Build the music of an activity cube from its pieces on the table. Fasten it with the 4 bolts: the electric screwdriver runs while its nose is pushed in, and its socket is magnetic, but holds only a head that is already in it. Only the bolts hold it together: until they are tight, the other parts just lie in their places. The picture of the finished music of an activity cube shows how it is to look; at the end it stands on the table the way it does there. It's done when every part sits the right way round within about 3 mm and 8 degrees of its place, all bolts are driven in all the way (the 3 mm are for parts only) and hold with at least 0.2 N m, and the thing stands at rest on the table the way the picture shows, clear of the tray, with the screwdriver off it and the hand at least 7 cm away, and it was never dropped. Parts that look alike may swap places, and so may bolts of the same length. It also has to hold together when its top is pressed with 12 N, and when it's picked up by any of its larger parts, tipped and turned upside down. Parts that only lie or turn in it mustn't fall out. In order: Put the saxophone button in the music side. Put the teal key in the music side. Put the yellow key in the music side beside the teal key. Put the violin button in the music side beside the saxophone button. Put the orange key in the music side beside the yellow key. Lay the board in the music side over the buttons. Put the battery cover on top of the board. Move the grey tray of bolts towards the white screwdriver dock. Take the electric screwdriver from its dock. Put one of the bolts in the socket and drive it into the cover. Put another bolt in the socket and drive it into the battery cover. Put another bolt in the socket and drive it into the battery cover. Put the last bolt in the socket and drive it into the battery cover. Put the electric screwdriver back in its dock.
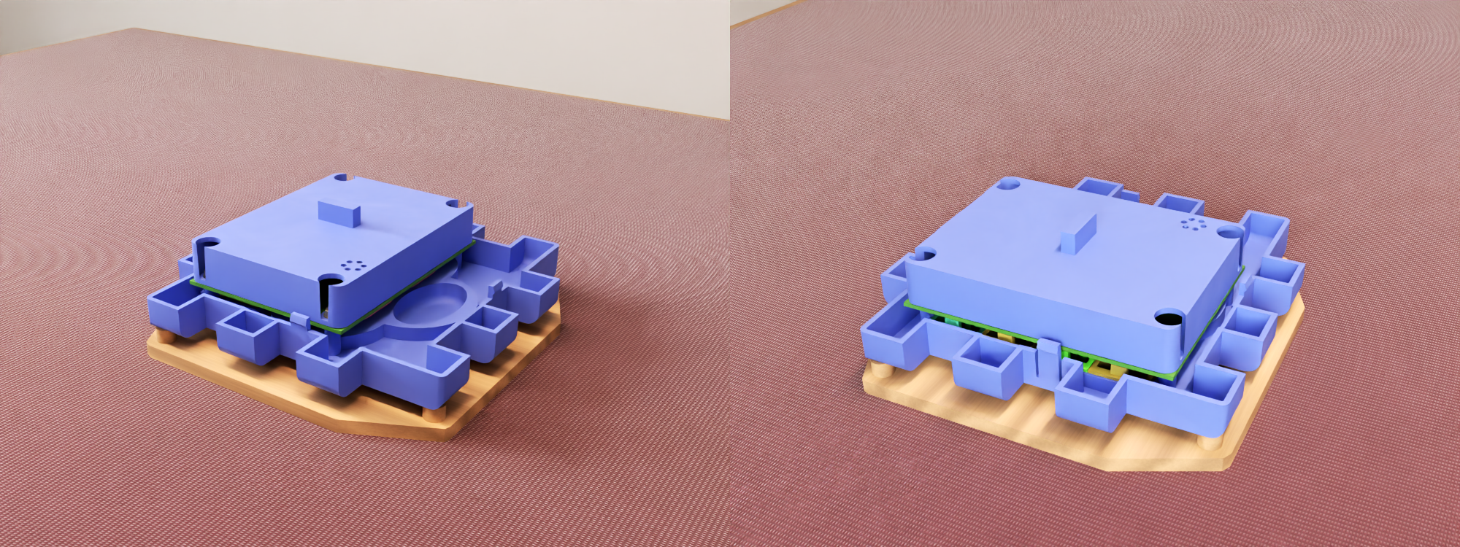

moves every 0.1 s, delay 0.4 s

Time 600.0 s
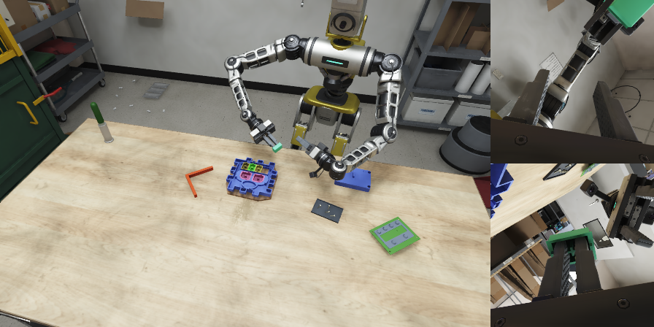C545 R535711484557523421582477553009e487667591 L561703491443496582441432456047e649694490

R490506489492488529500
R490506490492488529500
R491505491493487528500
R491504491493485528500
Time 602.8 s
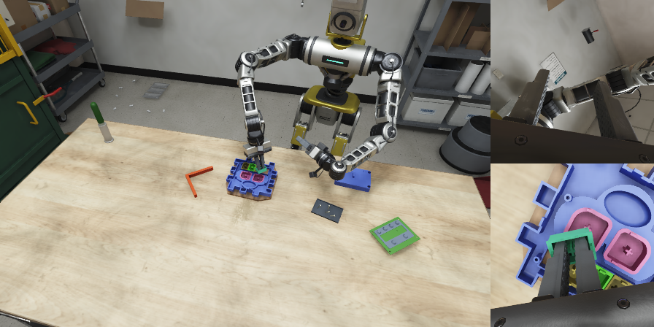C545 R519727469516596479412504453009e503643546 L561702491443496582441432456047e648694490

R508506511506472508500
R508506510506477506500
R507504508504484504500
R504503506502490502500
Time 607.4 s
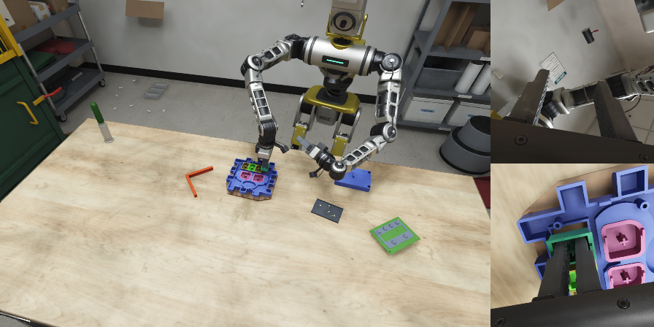C545 R523732477500600499472500404009e509644540 L561702491443496582441432456047e648694490

R500503500
R500504500
R500505500
R500505499
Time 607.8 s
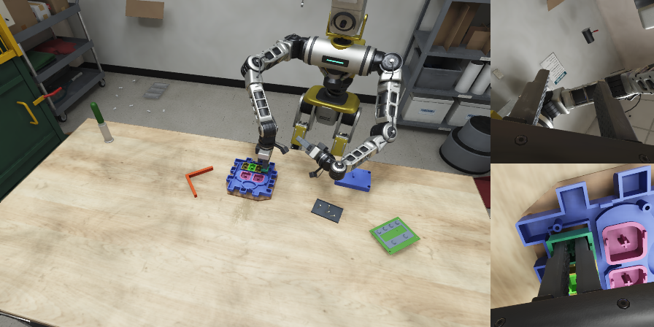C545 R524733477500600499472500404009e509645540 L561702491443496582441432456047e648694490

R500506500
R500506500
R500505500
R500504500
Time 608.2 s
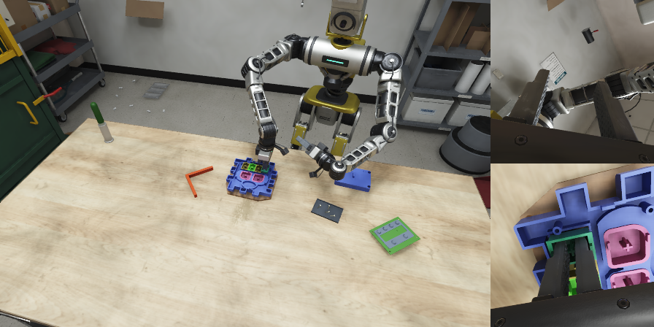C545 R524736477500600500472500404009e510647539 L561702491443496582441432456047e648694490

R500505501
R500505501
R500504500
hold
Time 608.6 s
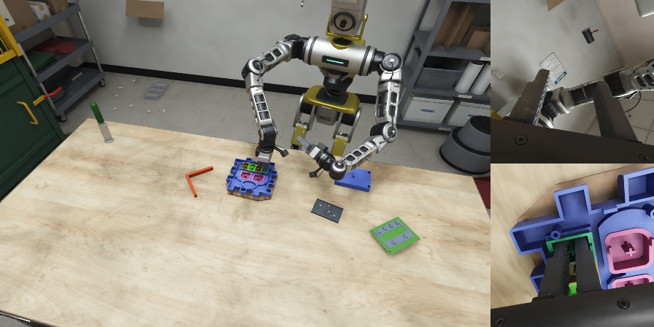C545 R524738477501600499472500404009e510648539 L561702491443496582441432456047e648694490

hold
R500501500
hold
hold
hold
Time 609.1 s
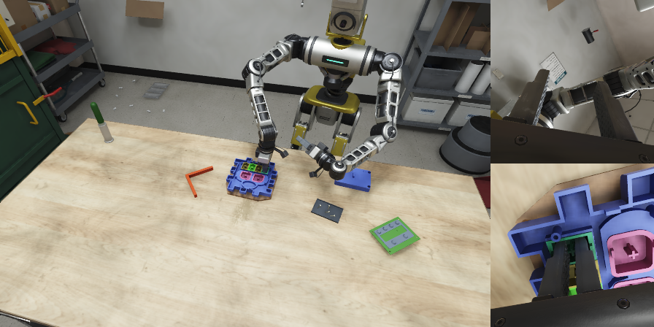C545 R524739477501600499472500404009e510649539 L561702491443496582441432456047e648694490

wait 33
R500501500500500500515
R500501500500500499503
hold
hold
hold
hold
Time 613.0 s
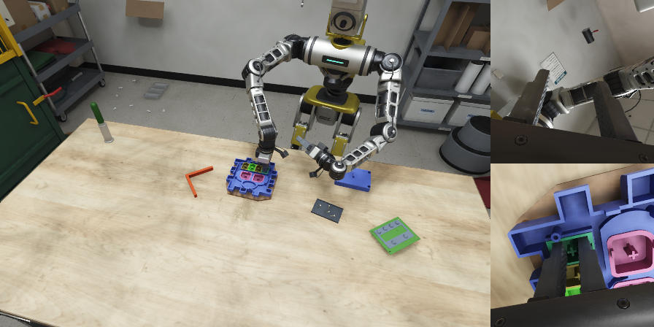C545 R524739477501600499472500404015e510649539 L561702491443496582441432456047e648694490

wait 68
R500499500 L500498500
R499497500 L500496500
R499493500500500501500 L501491499
R500488500 L501486499
R500482500 L501485499
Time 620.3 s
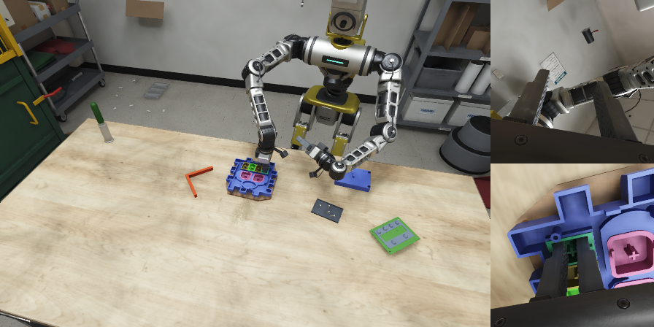C545 R524739477501600499472500404012e510649539 L561702491443496582441432456047e648694490

R500476500 L500488500
R501474500 L500492500
R501474500 L500497500
R500476499
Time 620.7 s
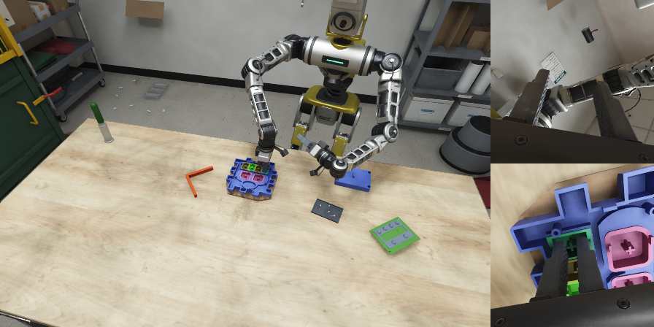C545 R524736477500600499472500404012e510647540 L561699491443496582441432456047e649693489

R500477499
R501481500
R501486500
R500493500
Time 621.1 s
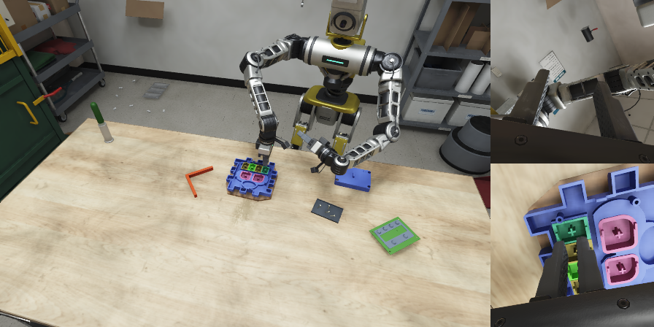C545 R524724477500600499472499404012e508639542 L561695491443496582441432456047e650692488

hold
hold
hold
hold
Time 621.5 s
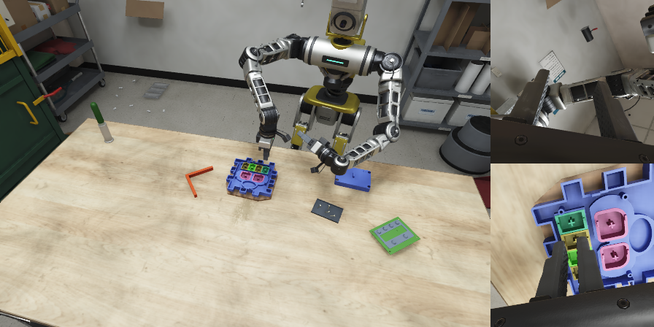C545 R524716477500600499472499404012e507636543 L561695491443496582441432456047e650692488

hold
R502500498 L502500499 B500500509
R508500493500498500500 L507500496500498500500 B500500525
R519499485500495500500 L516500491500495500500 B500500542
R526499482501493501500 L522500489500493500500 B500500555
R525500485500494501500 L522500491500494500500 B500500562
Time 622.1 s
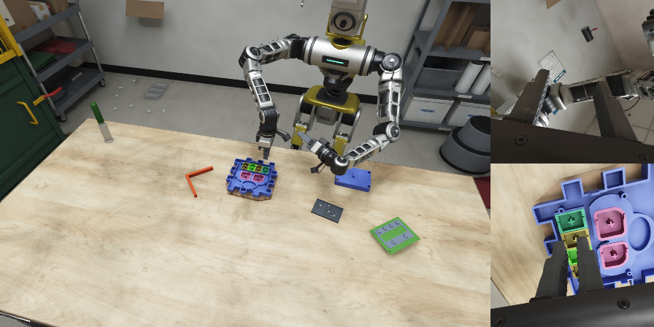C545 R525716476501600499473500404012e508636542 L562695490443496582441432456047e651692489

R519500490500496500500 L516500495500496500500 B500500562
R508500496 B500500555
R496501501500501500500 L496499501500501500500 B500500542
R483500506499504500500 L486499502500503500500 B500500525
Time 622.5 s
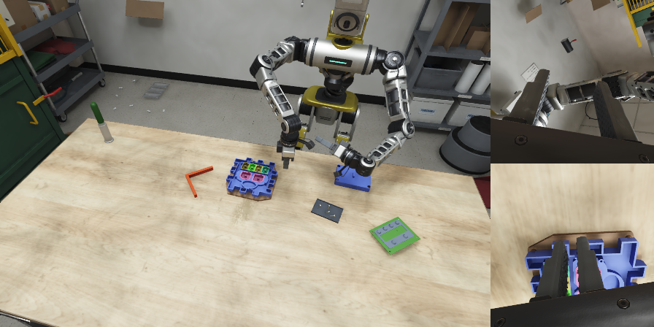C545 R553716458500600500496500400012e524638520 L585695480425496566454432443047e675693498

R473500510499506500500e477491510 L478500503500506500500
R470500511500506499500 L476500505500507500500
R476500509500505499500 L481500504500505500500
R487500505 L490501502500503500500
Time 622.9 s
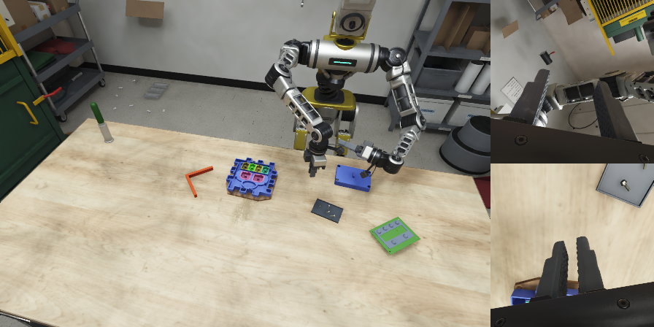C545 R569716451500600500508500400012e532638509 L598695478417496556461432438047e685693506

R496500502 L497500501
L499500500
hold
R499499500
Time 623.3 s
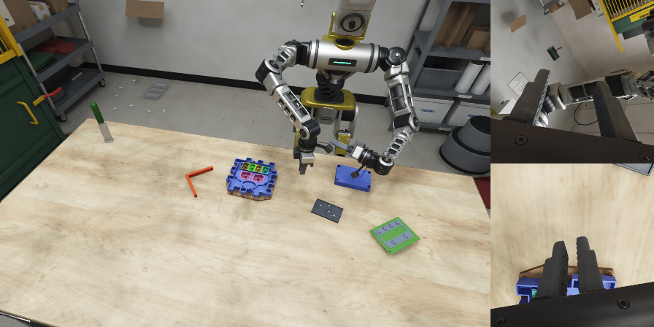C545 R559716455501600499501499400012e524636513 L590695479422496562456432441047e676692503

hold
R500500500500501500500
R500500500500500500500
hold
hold
